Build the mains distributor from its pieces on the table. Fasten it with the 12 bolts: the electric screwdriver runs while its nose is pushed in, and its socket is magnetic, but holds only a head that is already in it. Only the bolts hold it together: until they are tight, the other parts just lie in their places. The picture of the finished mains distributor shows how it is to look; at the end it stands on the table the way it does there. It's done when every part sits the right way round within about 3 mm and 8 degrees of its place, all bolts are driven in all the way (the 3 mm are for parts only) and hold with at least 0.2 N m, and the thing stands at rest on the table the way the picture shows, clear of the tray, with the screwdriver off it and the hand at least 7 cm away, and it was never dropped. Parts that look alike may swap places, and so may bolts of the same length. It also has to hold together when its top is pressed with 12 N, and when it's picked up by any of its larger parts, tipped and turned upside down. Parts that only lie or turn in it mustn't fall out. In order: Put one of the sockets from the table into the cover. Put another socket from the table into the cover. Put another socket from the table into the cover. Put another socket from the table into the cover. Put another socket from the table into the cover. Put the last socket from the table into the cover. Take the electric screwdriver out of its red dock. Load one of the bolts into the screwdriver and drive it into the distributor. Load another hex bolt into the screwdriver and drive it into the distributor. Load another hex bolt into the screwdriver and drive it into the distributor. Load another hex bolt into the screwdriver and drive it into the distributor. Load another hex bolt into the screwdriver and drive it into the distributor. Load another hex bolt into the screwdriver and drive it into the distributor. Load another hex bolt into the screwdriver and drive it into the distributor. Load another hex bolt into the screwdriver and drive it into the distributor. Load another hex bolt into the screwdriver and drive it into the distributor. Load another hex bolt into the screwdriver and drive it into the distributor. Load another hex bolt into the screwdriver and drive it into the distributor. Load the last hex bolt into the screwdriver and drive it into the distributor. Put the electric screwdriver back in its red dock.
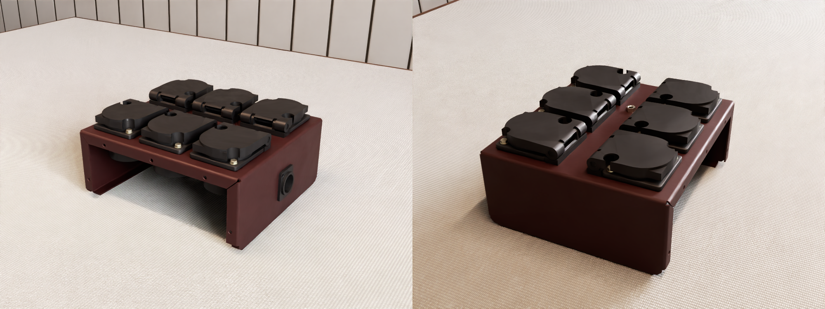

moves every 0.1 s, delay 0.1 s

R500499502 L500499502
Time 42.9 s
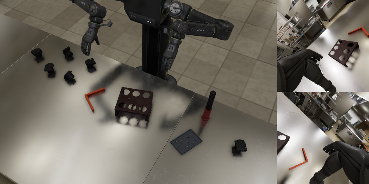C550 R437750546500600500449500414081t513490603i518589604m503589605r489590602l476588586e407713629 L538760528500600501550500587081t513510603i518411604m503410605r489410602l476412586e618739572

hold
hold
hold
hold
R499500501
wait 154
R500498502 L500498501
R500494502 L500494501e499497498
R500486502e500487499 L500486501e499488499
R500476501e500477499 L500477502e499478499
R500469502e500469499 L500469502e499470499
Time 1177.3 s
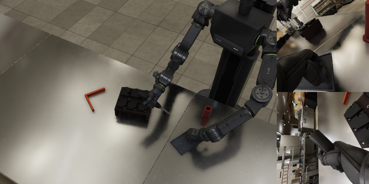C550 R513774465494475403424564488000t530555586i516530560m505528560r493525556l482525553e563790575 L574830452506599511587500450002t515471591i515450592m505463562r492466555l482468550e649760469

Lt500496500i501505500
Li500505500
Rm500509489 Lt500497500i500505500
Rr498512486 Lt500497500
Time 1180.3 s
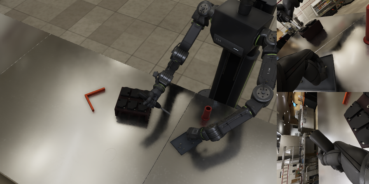C550 R513774465494475403424564488000t531555585i516530560m505528559r493525556l482525553e563790575 L573828452506599511587500450000t515467590i516456592m505463557r491465551l482466546e649759469

hold
Rr498512488
Rt498503498 Lt500497499
hold
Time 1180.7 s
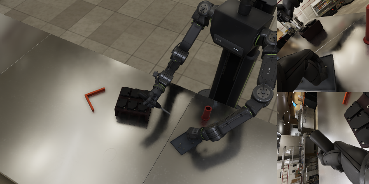C550 R513774465494475403424564488000t531555585i516530560m505528559r492525556l482525553e563790575 L573828452506599511587500450000t515467590i516457592m505463557r491465551l482466546e649759469

Rl499510484
Lt500498499
Rt498504499
Rr499512487
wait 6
Rt498504497
hold
hold
hold
hold
Ri501507486
hold
hold
hold
Li500503498
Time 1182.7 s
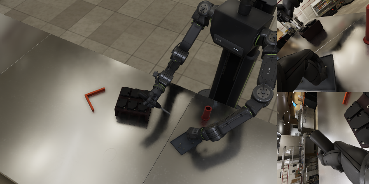C550 R513774465494475403424564488000t530555585i516530560m505528559r493525556l482525553e563790575 L573828452506599511587500450000t515467590i516456592m505463557r491465551l482466546e649759469

hold
hold
hold
L501494502500499500500e500495497
L501487503500497501500
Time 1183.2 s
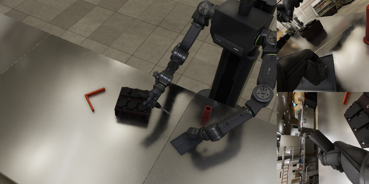C550 R513774465494475403424564488000t530555585i516530560m505528559r493525556l482525553e563790575 L573828452506599511587500450000t515467590i516456592m505463557r491465551l482466546e649759469

Rt499504498 L499484504502493501500
L497487506503487501500
L495492508505482500500
L494495508505478500500
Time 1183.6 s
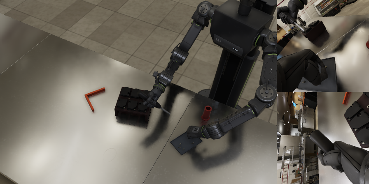C550 R513774465494475403424564488000t530555586i516530560m505528559r493525556l482525553e563790575 L573824453505599513590501456000t515467590i516456592m505463557r491465551l482466546e653756466

Ri502507487 L493496509505477501500
L493495509505476501500
L492495509505476501500e508491496
L493494509506476501500
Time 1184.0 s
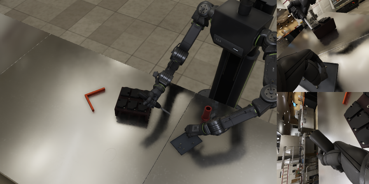C550 R513774465494475403424564488000t531555586i517530560m505528559r493525556l482525553e563790575 L570823456501598519598503481000t515467590i516456592m505463557r491465551l482466546e658755465

L493495509506476502500
L494495509506476502500
Rl499510484 L494496509507477502500e499482496
Rt498505497 L494495510508477502500
